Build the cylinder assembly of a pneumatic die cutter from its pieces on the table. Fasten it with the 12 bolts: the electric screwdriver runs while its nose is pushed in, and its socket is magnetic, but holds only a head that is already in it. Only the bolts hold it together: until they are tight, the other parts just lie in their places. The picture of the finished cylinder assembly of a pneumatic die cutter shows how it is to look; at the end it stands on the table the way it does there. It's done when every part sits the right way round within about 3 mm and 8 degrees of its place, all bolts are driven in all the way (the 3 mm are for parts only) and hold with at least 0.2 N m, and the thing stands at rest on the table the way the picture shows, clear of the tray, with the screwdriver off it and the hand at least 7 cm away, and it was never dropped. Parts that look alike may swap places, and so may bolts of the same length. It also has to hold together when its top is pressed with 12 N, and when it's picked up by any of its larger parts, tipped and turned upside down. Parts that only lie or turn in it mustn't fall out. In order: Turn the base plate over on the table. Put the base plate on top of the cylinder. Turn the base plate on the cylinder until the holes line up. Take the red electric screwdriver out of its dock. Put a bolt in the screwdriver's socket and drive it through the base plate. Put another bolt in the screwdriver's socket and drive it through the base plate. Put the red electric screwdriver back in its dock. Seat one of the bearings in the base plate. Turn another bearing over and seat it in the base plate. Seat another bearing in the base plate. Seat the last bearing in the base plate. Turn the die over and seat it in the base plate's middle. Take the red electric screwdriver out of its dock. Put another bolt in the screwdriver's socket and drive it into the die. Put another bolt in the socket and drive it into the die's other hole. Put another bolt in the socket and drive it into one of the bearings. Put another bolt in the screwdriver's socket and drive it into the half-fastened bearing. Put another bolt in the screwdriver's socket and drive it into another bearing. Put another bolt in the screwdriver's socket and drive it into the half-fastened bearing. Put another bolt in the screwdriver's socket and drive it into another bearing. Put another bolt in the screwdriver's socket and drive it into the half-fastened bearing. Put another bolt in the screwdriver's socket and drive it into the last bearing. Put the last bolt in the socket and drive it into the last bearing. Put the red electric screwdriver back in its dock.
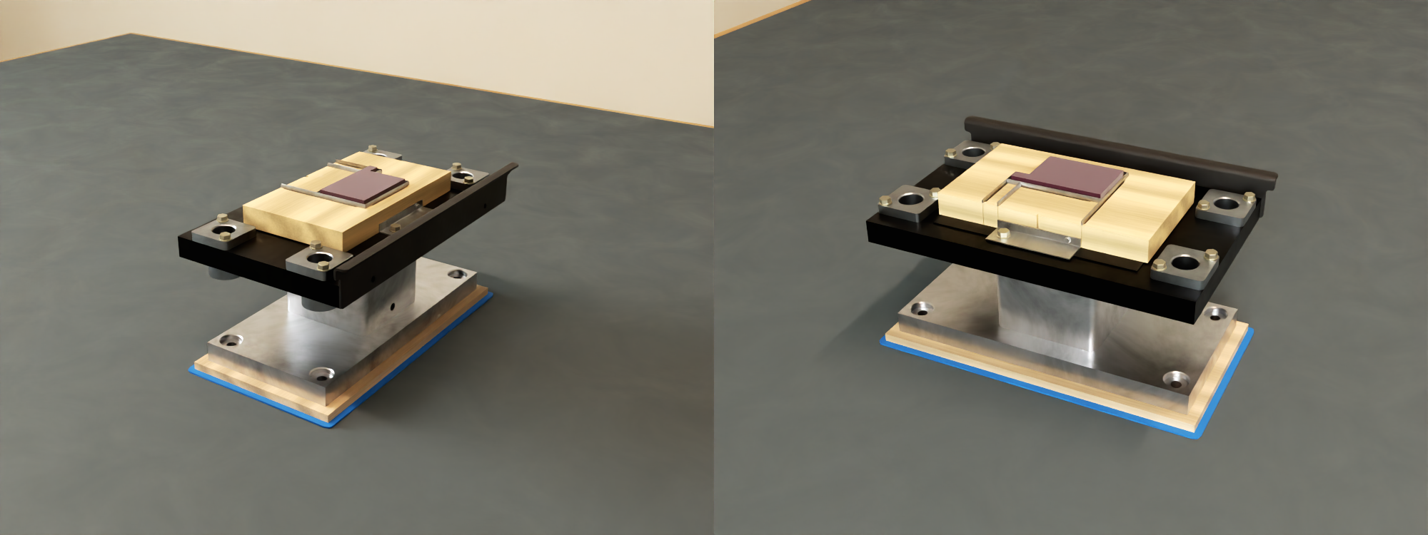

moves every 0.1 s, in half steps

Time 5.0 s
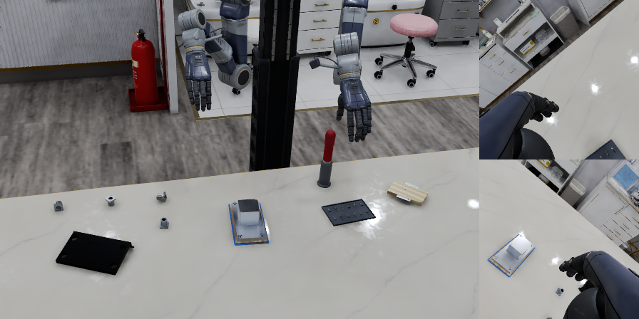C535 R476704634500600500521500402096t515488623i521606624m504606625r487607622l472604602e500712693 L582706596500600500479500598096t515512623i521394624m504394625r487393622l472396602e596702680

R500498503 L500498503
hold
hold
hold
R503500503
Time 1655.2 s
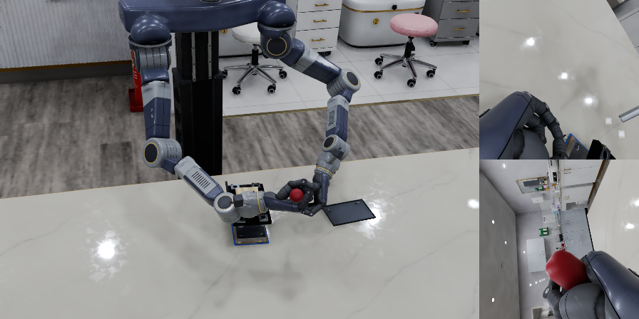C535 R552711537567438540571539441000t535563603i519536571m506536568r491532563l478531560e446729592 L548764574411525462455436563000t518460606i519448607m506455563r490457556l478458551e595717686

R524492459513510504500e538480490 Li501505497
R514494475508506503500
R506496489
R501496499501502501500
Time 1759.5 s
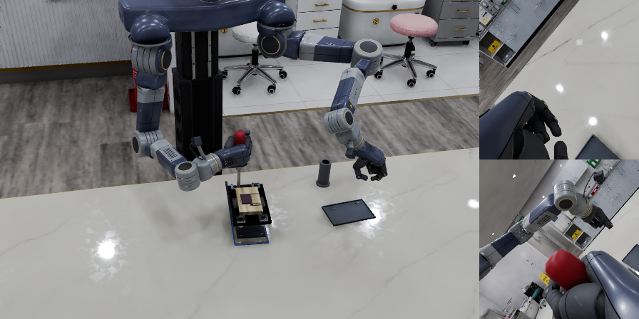C535 R509725613529492595595491470000t535562603i520536571m505536568r491532563l478531560e429749636 L606748590502600507400501509000t518464607i519442608m506456574r490460566l478461560e604679658

L545444483504554501500e515454550
Re501498504 L534466489503556503500
L524490499500558503500
L514512509500556503500e510500564
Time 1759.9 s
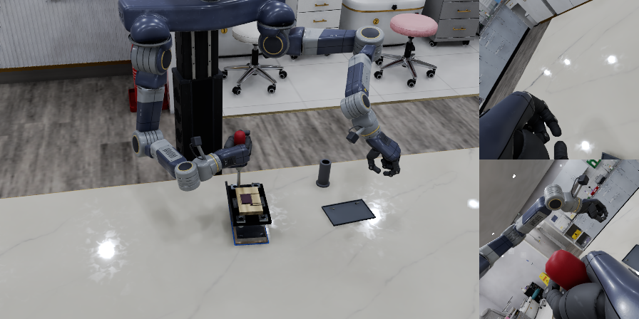C535 R509725613529492595595491470000t535562603i520536571m505536568r491532563l478531560e429749636 L613743588503600508413499550000t518464607i519442608m506456574r490460566l478461560e607672670

L507524513499554501500
L501534516497556503500
L500538517499558504500e501512561
Re501502504 L499538518499558504500
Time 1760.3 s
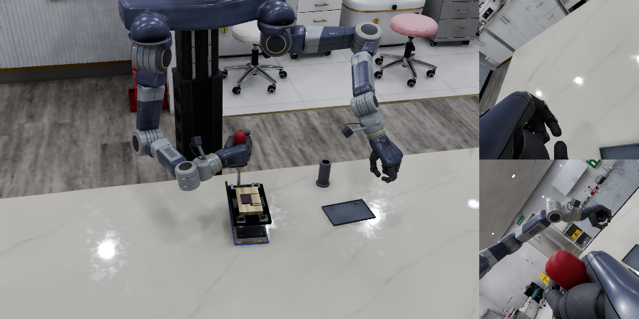C535 R509725613529492595595491470000t535562603i520536571m505536568r491532563l478531560e429748636 L614750591504600506442498581000t518464607i519442608m506456574r490460566l478461560e608674683

L499536518499554504500
L499536516499552504500e497504528
Re501500504 L497534511497552503500
L499534510499550501500e499510510
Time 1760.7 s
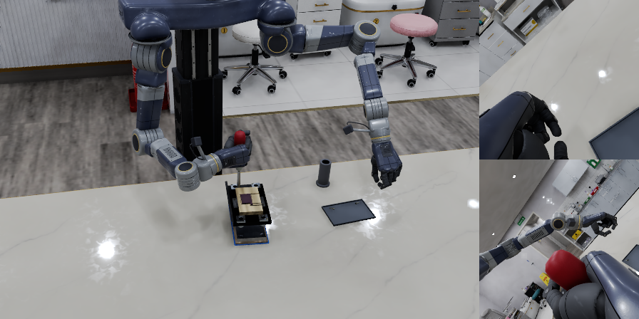C535 R509725613529492595595490470000t535562603i520536571m506536568r491532563l478531560e429747636 L614759594502600503478497597000t518464607i519442608m506456574r490460566l478461560e608675690

R499512499e501512501 L499532513499548501500
L501528513499550501500
Rr498512492 L500534517499554504500
R499510499l501509489 L501534518497558503500
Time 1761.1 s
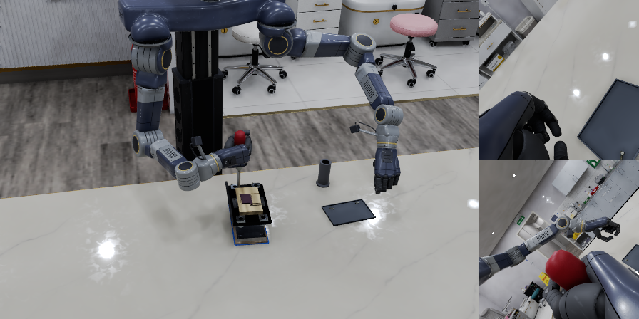C535 R509725613529492595595491470000t535562603i520536571m506536568r491532563l478531560e429749635 L615765597501600501516499599000t518464607i519442608m506456574r490460566l478461560e606687694

L499536516497554503500e487560493
L499530513499544501500
Rl500508489 L499522510500532500500
Rl499510488 L497514506500522500500
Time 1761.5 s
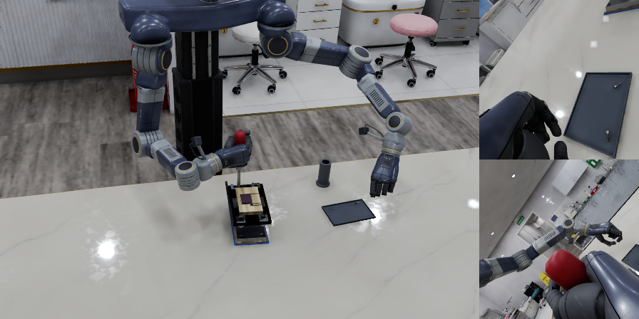C535 R509725613529492595595491470000t535562603i520536571m506536568r491533563l478531560e429749635 L615771600500600500544501590000t518464607i519442608m506456574r490460566l478461560e604698691

L497506503500512500500
hold
hold
hold
Rr499511491
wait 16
Rm499508487
Rr498511492
hold
hold
hold
hold
hold
Rm500509488
hold
hold
hold
hold
Ri502510484l500511488
hold
hold
Rr499511491
hold
hold
hold
hold
hold
hold
hold
hold
hold
hold
Ri503510484
Rl499510488
hold
Rm499509489
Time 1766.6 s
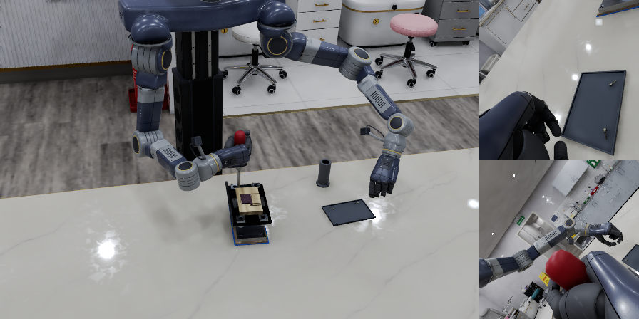C535 R509725613529492595595491470000t535562603i520536571m505536568r491532563l478531560e429749635 L615772600500600500547501588000t518464607i519442608m506456574r490460566l478461560e604699690

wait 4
Rr498512492
Rm500509488
hold
hold
hold
L499498499
L499496490500492500500
Rr499511491 L499490479501482499500
L499480465503468497500
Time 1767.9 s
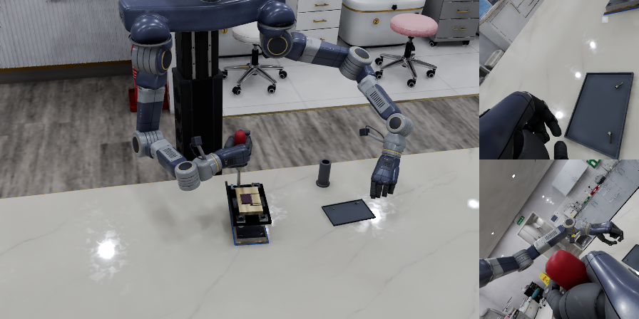C535 R509725613529492595595491470000t535562603i520536571m505536568r491532563l478531560e429749635 L615771598500600500541500591000t518464607i519442608m506456574r490460566l478461560e604698690

L497472452504454496500e516450476
L497466441504446496500
L497462435504442496500
L497464438503442497500e510410428
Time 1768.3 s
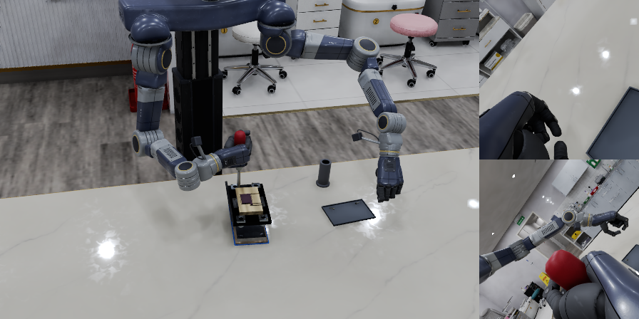C535 R509725613529492595595491470000t535562603i520536571m505536568r491532563l478531560e429748636 L615764586502600504504495600000t518464607i519442608m506456574r490460566l478461560e607684681

Rl500511488 L496468445503444497500
L492476458503444497500e494450438
L487486473500444497500e494488460
L484496487500444497500
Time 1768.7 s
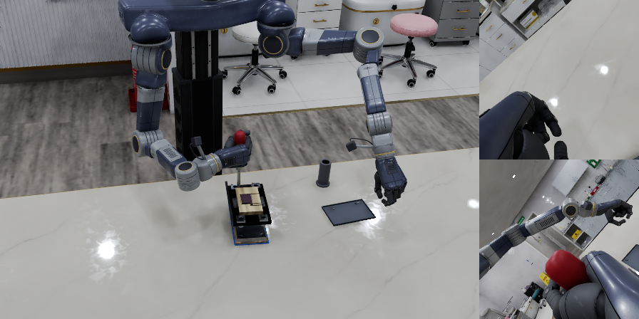C535 R509725613529492595595491470000t535562603i520536571m505536568r491532563l478531560e429748636 L613760577502600507463494593000t518464607i519442608m506456574r490460566l478461560e607673668

L476506504500440497500
L467514518499436496500
L463518525496434496500e493518473
L462518527496436496500
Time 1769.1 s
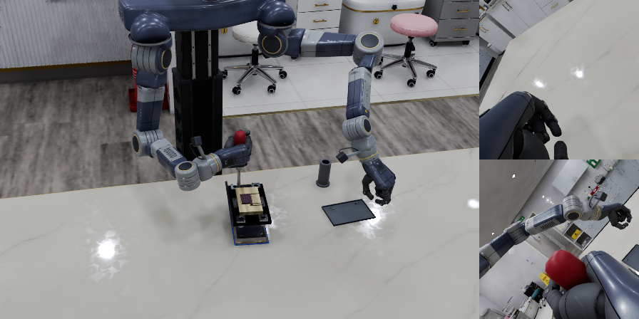C535 R509725613529492595595491470000t535562603i520536571m505536568r491532563l478531560e429749636 L607762580501600506426496567000t518464607i519442608m506456574r490460566l478461560e606675663

L462520530499434496500
L459522532499432496500e483534455
L457524534500430497500
R499508499 L458522531499430499500e476540453
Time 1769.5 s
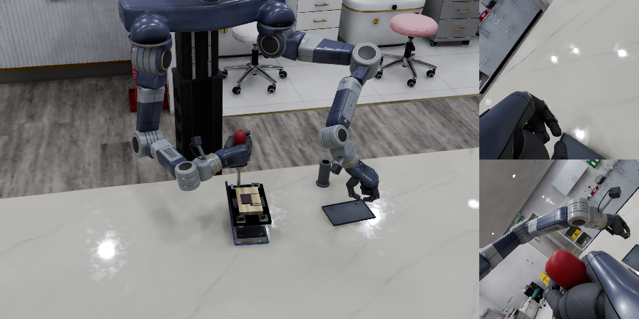C535 R509725613529492595595491470000t535562603i520536571m505536568r491532563l478531560e429749636 L599767586501600505403500523000t518464607i519442608m506456574r490460566l478461560e603682654

Rl499510488 L458522531499430499500
R499510499 L456522532499430496500
L455524537499430496500e472546466
L456524535500432497500
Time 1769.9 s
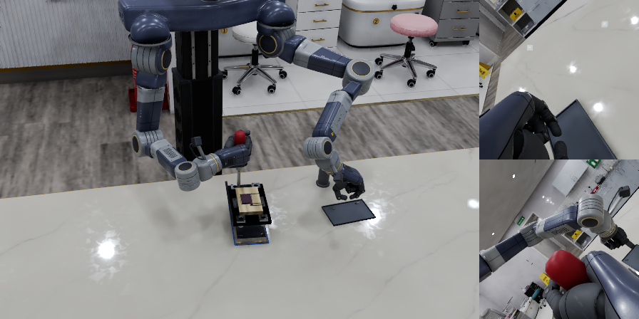C535 R509725613529492595595491470000t535562603i520536571m505536568r491532563l478531560e429749636 L590771593502600503404502471000t518464607i519442608m506456574r490460566l478461560e597692647

L460526531499438499500
L465528527499446499500
L472528520500458497500e480532489
L479528516500468497500
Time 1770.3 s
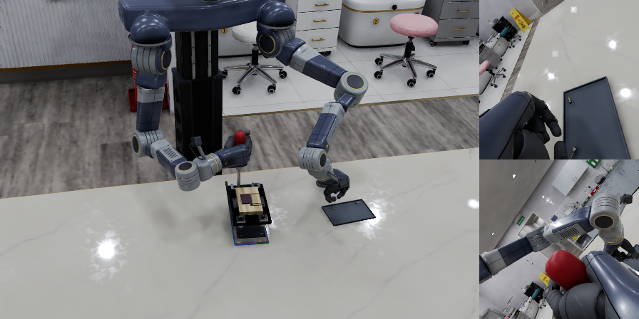C535 R509725613529492595595491470000t535562603i520536571m505536568r491532563l478531560e429749636 L583777599502600503424504435000t518464607i519442608m506456574r490460566l478461560e592701644

L487522510500482500500
L494516503
hold
hold
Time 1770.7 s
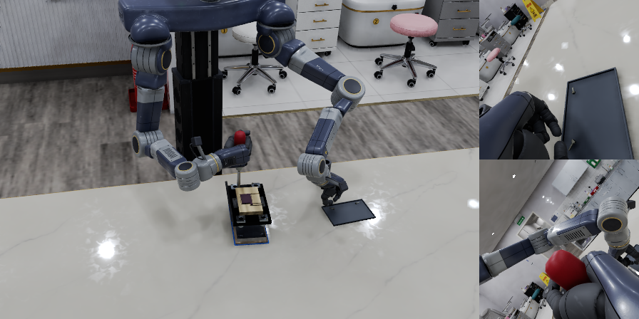C535 R509725613529492595595491470000t535562603i520536571m505536568r491532563l478531560e429749636 L581781600502600503430504429000t518464607i519442608m506456574r490460566l478461560e590704643

L500500500
hold
hold
hold
hold
Rr498512492
hold
hold
hold
hold
Rl500511488
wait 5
Rr499511491
hold
L497502500
L497506500499502499500
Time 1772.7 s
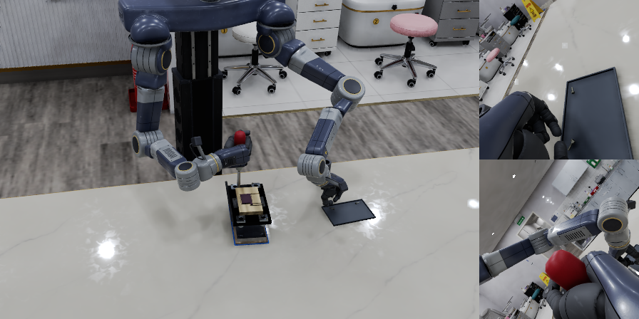C535 R509725613529492595595491470000t535562603i520536571m505536568r491532563l478531560e429749636 L581782600502600503429504429000t518464607i519442608m506456574r490460566l478461560e590704643

L496508499499504499500
L496510499
L497510500500504500500
Rl499510488 L497510500
